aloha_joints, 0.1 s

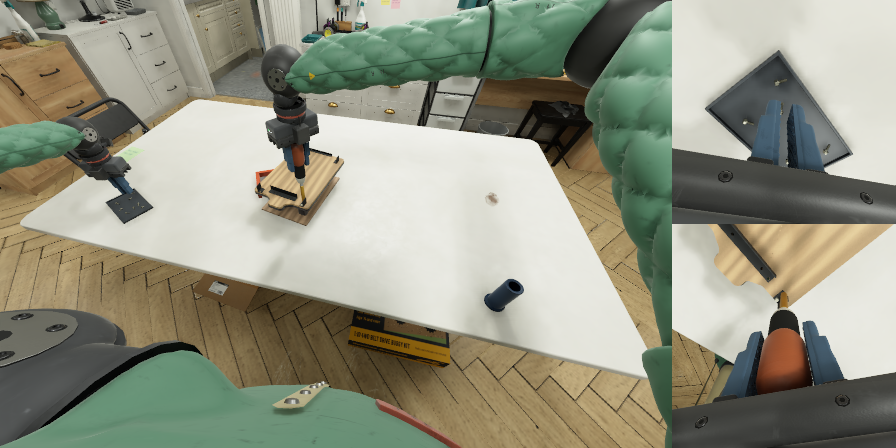R joints 104 5 -100 99 -78 80 40, 623 247 228, 0 -1 -100, 79 -61 1, 35. L joints 44 91 -60 85 93 -73 8, 575 882 39, 0 0 -100, 26 -97 0, 9. Torso joints 609. Camera 136 28 605, 63 15 -76, 24 -97 0
[0.760, 1.594, -1.052, 1.478, 1.618, -1.273, 0.143, 0.08, 1.818, 0.084, -1.740, 1.736, -1.356, 1.396, 0.696, 0.31, 0.609]

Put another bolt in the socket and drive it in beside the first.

[0.760, 1.594, -1.052, 1.478, 1.618, -1.273, 0.143, 0.08, 1.820, 0.084, -1.741, 1.737, -1.351, 1.397, 0.725, 0.00, 0.609]
